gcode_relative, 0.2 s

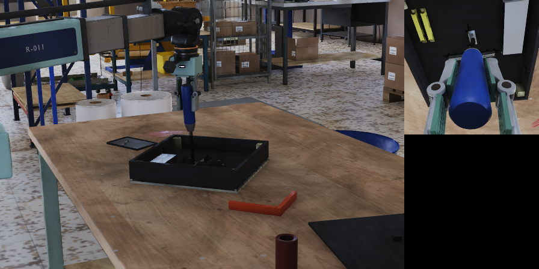R 668 275 210, 1 2 -100, -67 74 1, 31. Base. Camera 16 -1396 583, 37 90 -25, 92 -39 -2

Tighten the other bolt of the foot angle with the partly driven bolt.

G91 G1 X2.1 Y-8.5 Z-0.4 A0.0 B0.0 C0.0 S21.5
